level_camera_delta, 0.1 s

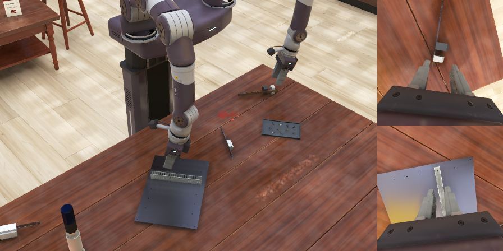R -58 1122 1164, -24 97 9, 16 -6 99, 23. L 386 1151 1707, -25 97 -4, -15 0 99, 45. Base. Camera 1218, 0 64 77, 100 -1 0

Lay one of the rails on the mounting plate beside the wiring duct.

R500500500500500500500 L499502499
